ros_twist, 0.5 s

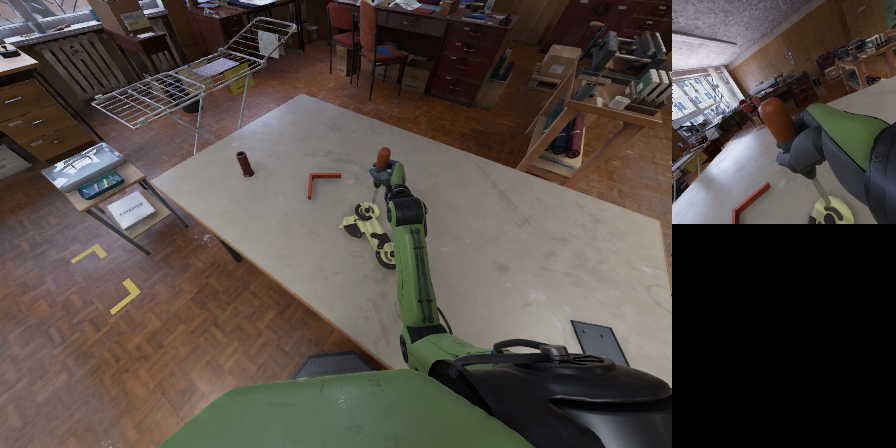R 644 -165 958, 74 53 -42, 62 -77 12, 3, tips 15 44 122, 23 63 123, 7 61 123, -10 44 56. Base. Head -5 54. Camera 124 -6 1412, 59 -5 -81, -9 -100 0

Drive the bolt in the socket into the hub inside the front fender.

twist: {linear: {x: 0.009, y: 0.027, z: -0.035}, angular: {x: -0.01, y: 0.02, z: 0.04}}
gripper: {position: 0.000}
thumb: {thumb_x: 0.002, thumb_y: 0.000, thumb_z: 0.000}
index: {index_x: 0.000, index_y: 0.002, index_z: 0.001}
middle: {middle_x: 0.000, middle_y: 0.000, middle_z: 0.000}
ring: {ring_x: 0.000, ring_y: 0.000, ring_z: 0.000}
cmd_vel: {linear: {x: 0.000, y: 0.000}, angular: {z: 0.000}}
head: {pan: 0.00, tilt: 0.00}
